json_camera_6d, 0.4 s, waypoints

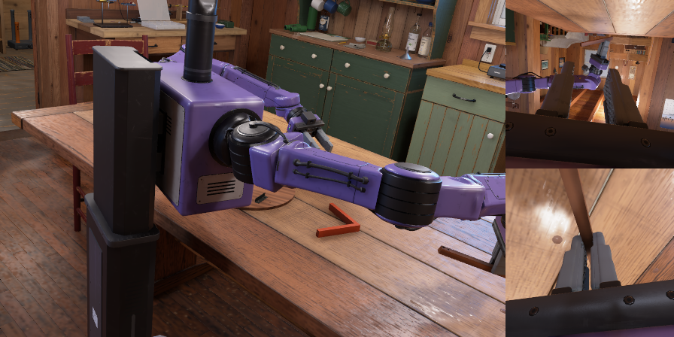R 533 211 1094, -1 80 61, 12 -60 79, 10. L 198 -58 1443, 43 67 -60, 88 -17 44, 36. Base. Camera 639, 12 -92 -38
{"right": {"position": [0.533, 0.211, 1.094], "rotation": [-0.993, -0.082, 0.084, 0.116, -0.600, 0.791], "gripper": 0.010}, "left": {"position": [0.198, -0.058, 1.443], "rotation": [-0.193, 0.718, 0.669, 0.881, -0.173, 0.439], "gripper": 0.036}, "base": [0.000, 0.000, 0.000]}

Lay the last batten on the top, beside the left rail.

{"right": {"position": [0.432, 0.134, 1.192], "rotation": [-0.860, -0.504, 0.086, 0.431, -0.626, 0.650], "gripper": 0.000}, "left": {"position": [0.181, -0.072, 1.445], "rotation": [-0.121, 0.913, 0.390, 0.764, -0.165, 0.623], "gripper": 0.036}, "base": [0.000, 0.000, 0.001]}
